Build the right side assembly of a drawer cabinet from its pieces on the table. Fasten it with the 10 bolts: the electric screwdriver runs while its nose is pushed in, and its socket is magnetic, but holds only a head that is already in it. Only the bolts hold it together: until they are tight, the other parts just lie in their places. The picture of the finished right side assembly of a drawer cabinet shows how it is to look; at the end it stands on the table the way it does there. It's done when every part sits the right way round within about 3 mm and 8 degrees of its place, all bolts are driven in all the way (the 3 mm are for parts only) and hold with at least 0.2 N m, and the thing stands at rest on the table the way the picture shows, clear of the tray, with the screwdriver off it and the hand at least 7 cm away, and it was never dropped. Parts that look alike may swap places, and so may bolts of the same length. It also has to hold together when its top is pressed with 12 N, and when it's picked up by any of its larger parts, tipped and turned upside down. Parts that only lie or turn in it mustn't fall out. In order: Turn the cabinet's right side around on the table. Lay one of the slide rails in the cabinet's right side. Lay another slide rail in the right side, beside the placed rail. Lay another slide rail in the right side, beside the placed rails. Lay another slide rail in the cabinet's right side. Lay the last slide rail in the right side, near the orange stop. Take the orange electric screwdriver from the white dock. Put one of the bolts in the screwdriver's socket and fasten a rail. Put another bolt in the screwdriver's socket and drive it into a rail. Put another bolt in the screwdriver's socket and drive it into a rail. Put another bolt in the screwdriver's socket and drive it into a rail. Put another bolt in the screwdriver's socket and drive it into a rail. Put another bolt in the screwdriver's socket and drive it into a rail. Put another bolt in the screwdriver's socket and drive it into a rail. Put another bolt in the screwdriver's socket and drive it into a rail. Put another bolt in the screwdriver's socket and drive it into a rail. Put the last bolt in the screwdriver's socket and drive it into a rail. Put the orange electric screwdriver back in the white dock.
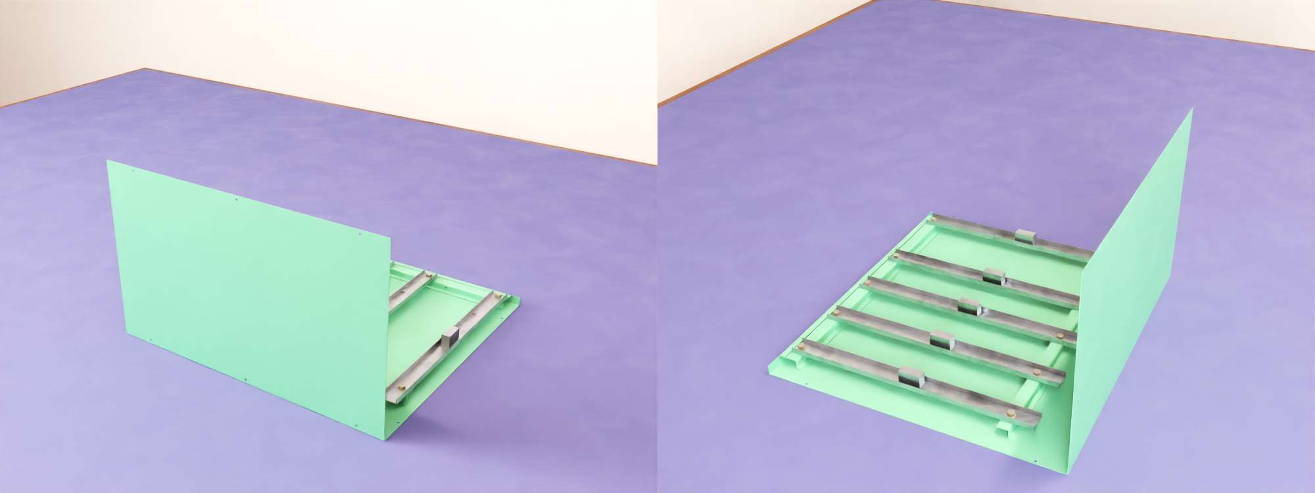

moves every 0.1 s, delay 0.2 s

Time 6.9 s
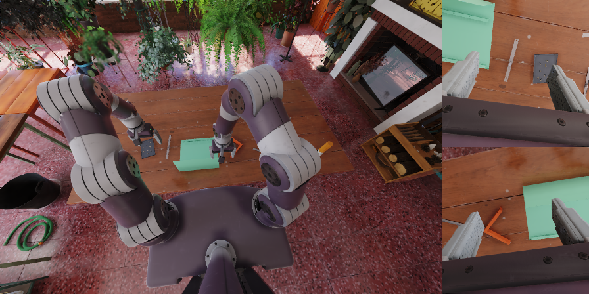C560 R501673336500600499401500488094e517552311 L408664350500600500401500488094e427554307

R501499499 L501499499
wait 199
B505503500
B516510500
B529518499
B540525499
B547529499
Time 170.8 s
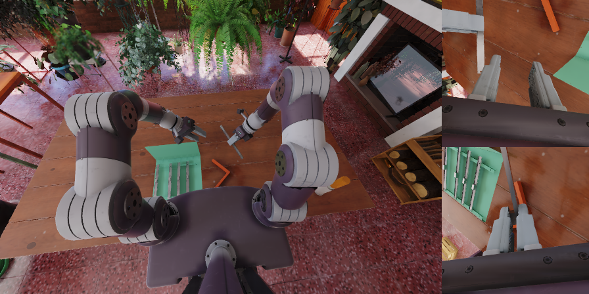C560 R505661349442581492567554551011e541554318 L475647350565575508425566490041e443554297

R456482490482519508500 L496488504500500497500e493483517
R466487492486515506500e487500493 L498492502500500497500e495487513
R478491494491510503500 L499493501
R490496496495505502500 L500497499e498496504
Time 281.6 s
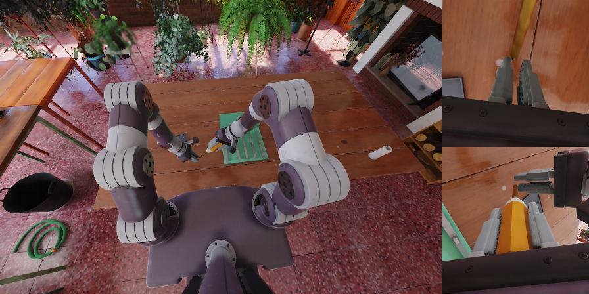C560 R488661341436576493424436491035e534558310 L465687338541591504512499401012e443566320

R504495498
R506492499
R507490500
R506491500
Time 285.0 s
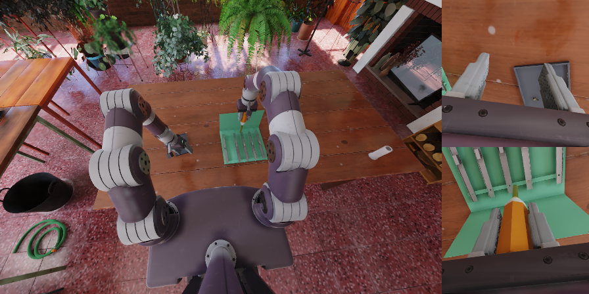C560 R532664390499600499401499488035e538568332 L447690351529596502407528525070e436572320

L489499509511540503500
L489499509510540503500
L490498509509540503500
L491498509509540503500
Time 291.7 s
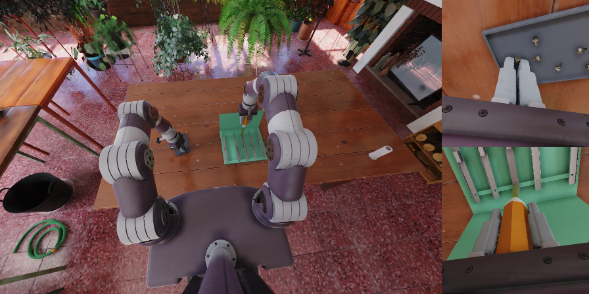C560 R534672389500600501401500488035e538572334 L441705360521598498508500600008e435589327

R500500499
hold
hold
hold
hold
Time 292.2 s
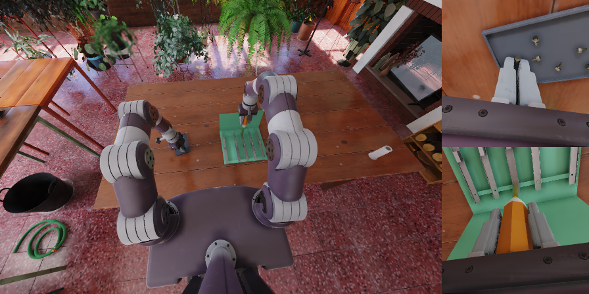C560 R533670390500600501401500488035e538571334 L441703361521598498508500600007e435587327

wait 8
R500500499 L500501499500500500503
R501498499 L500501499500500500503
R500496499 L500501500500500500496
hold
R498497500
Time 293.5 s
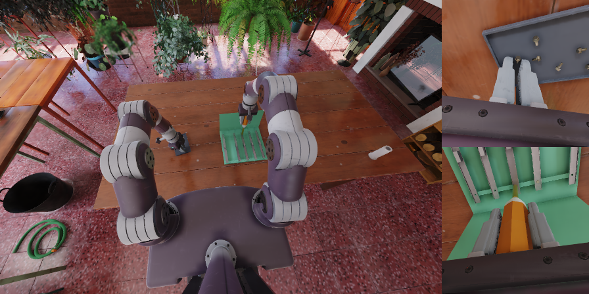C560 R534670389500600501401500488035e538571333 L441703360521598498508500600010e435587327

hold
L501501499500500500495
hold
hold
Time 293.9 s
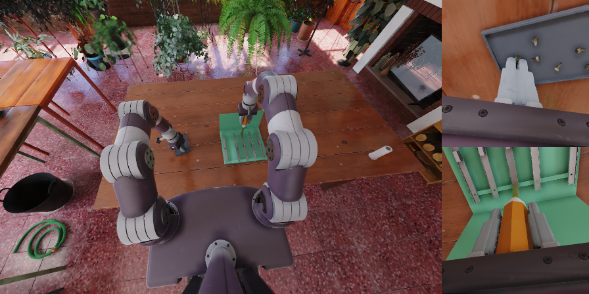C560 R533670389500600501401500488035e538571333 L441703361521598498508500600002e435587326

R500499499 L500501498
hold
R500499499
L500500498
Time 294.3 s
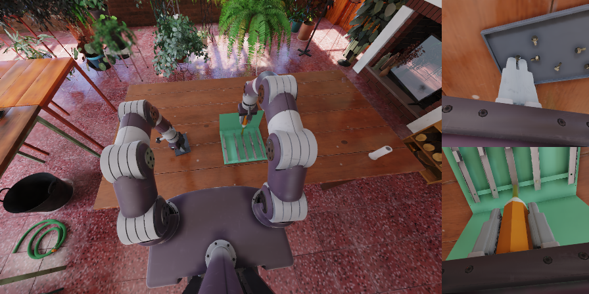C560 R533670389500600501401500488035e538571333 L441703360521598498508500600002e435587326

R500499498 L500499498
L500496498
L500491499
L500486500
R500498499 L500483499
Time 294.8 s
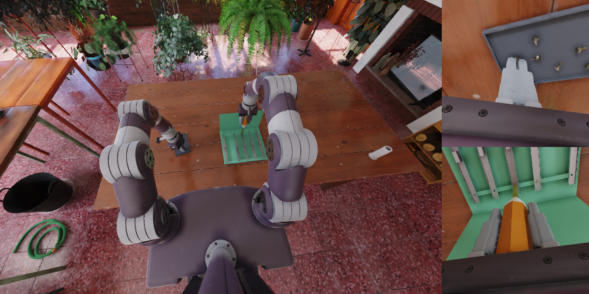C560 R533670389500600501401500488035e538571333 L441702360521598498508500600002e436585326

L500484499
L500491498
L500497499
hold
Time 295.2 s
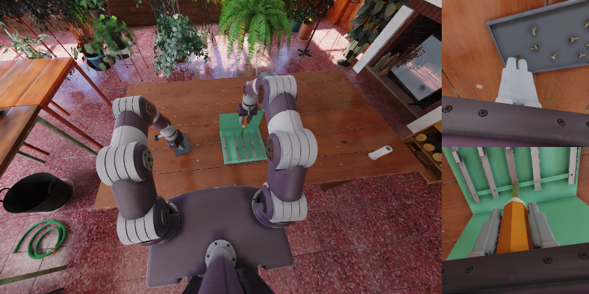C560 R533670389500600501401500488035e538571333 L441696360521598498508500600002e436581324

hold
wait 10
R500500499
R500502499
R500503499
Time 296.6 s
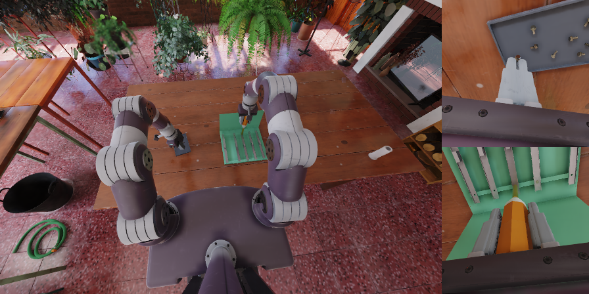C560 R533670389500600501401500488035e538571333 L441696360521598498508501600002e436581324

R500503499
R500504498
hold
hold
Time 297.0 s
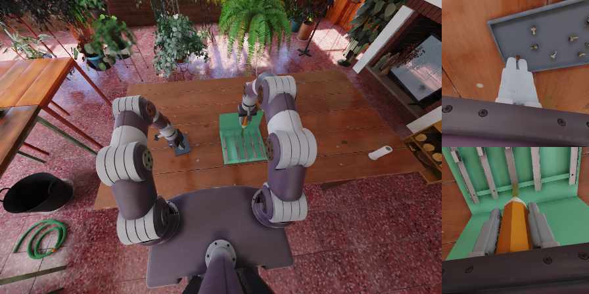C560 R533672390500600501401500488035e538572334 L441696360521598498508500600002e436581325

hold
hold
R500503498
hold
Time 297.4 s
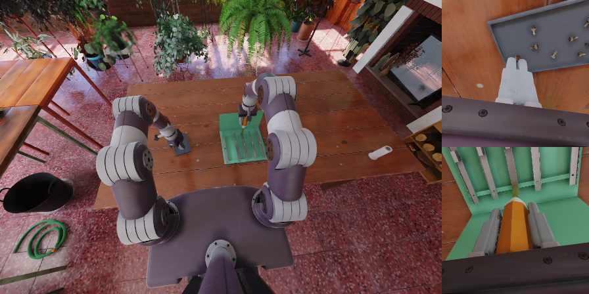C560 R533672390500600501401500488035e538572334 L441696360521598498508501600002e436581325

hold
hold
hold
hold
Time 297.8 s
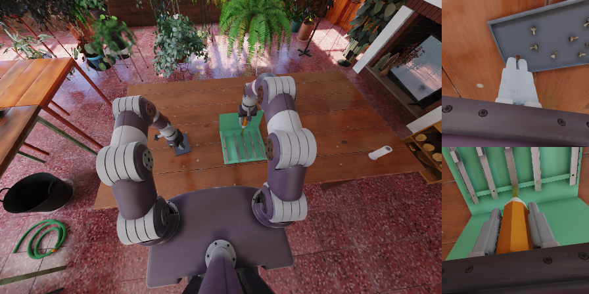C560 R533672390500600501401500488035e538572334 L441696361521598498508500600002e436581325

R500503498
hold
hold
hold
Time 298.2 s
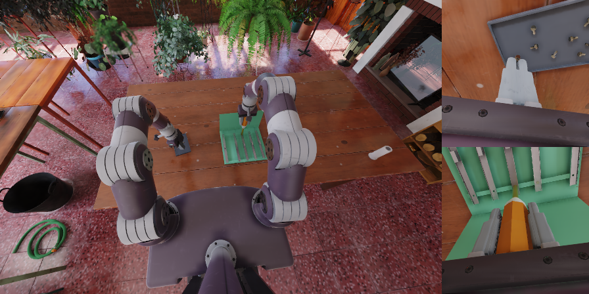C560 R533672390500600501401500488035e538572334 L441696361521598498508500600002e436581325

hold
R500503498
R500503497
hold
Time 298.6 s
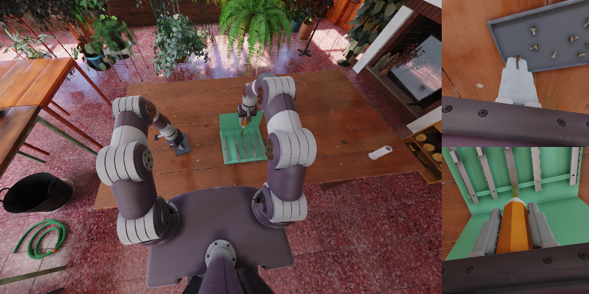C560 R533672390500600501401500488035e538572334 L441696361521598498508501600002e436581325

hold
R501502498
R501503498
R501503498
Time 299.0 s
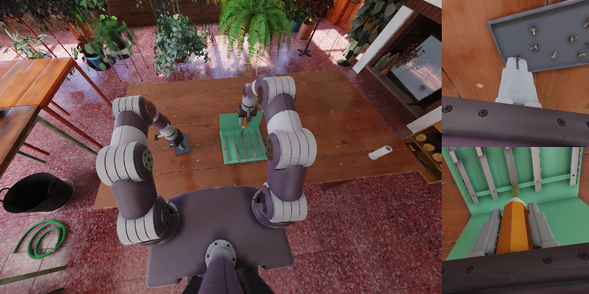C560 R533673389500600501401500488035e538572334 L441696360521598498508501600002e436581325

hold
hold
R500503498 L501499499
hold
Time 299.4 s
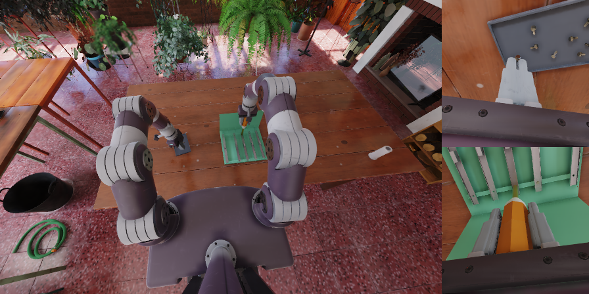C560 R533673390500600501401500487035e538572334 L441696361521598498508500600002e436581325

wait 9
R500503498
hold
hold
hold
hold
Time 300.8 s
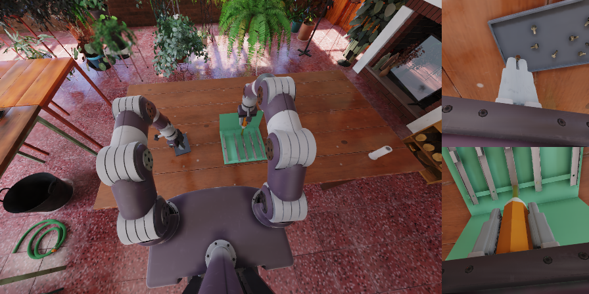C560 R533673390500600501401500488035e538573334 L441696360521598498508500600002e436581325

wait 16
R501502498
R501499498
R502497498500500501500
R503498497501500503500
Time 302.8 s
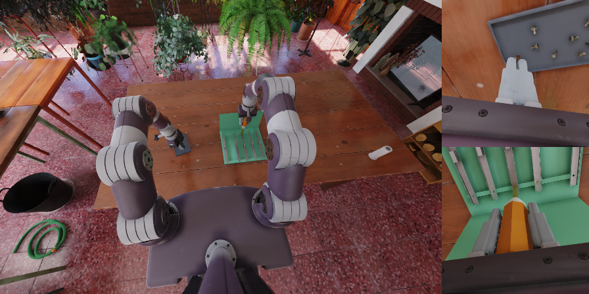C560 R533672390500600501401500488035e538572334 L441696360521598498508501600002e436581325

R505499496502500505500
R507499495502500506500
R508499495502500507500
R508500495502500507500
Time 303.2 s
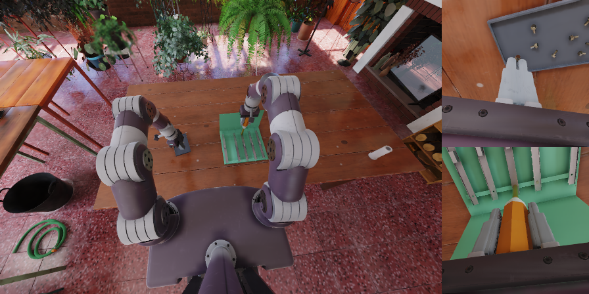C560 R536672388490599504401491488035e541570332 L441696360521598498508501600002e436581324

R508500494503500507500
R508501494503500507500
R508501494502500507500
R508501494502500507500
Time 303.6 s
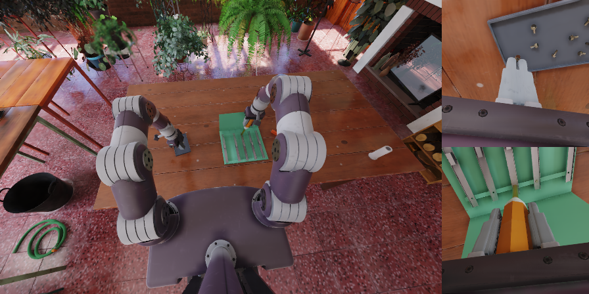C560 R539673387480597510403481487035e547569330 L441696360521598498508501600002e436581324

R508501494502500507500
R508501495502500506500e512502502
R507500496501500505500
R505499497500500502500
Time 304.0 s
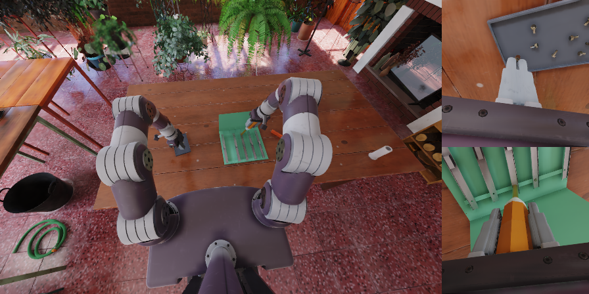C560 R542675385467593515406469486035e553571329 L441697360521598498508501600002e436582324

R503497497500500501500
R503495497
R502493498500500500500
R501491499
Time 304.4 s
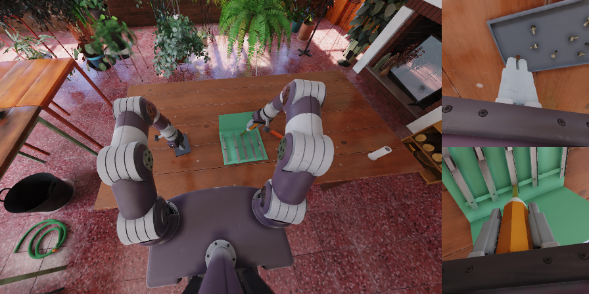C560 R543674385464592515407466486035e555571328 L441697360521598498508501600002e436582325

R500490500
hold
R500496499
hold
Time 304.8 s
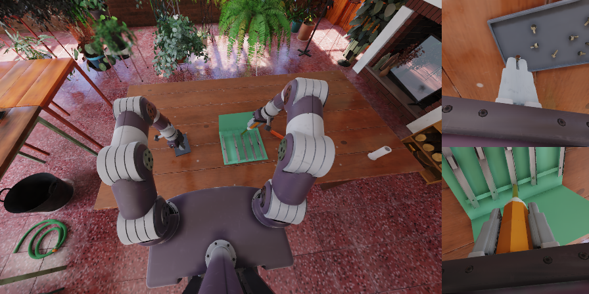C560 R543672385464592515407466486035e555569328 L441697360521598498508501600002e436582325

hold
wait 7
L501496498499494499500
L503492495498486499500
L505491492495475499500
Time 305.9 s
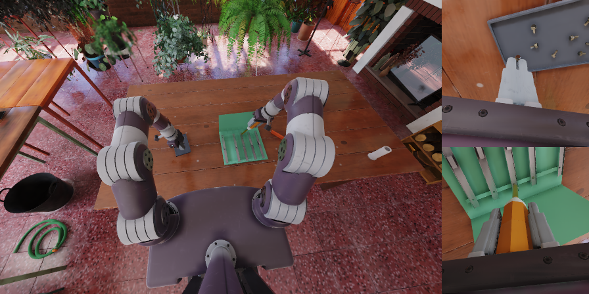C560 R544672385464592515407466486035e555569327 L441696360521598498502502600002e436582324

L508494490492466499500
L509497490491461498500
L509498490491459498500
L509498489490457497500
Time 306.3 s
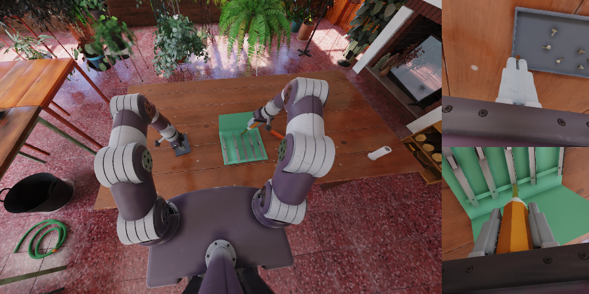C560 R544672385464592515407466486035e555569328 L444694357523597499460511591002e437578323

L510498489490457497500
L510499488489458497500
L510498488489458496500
R496491496 L510498489488458495500
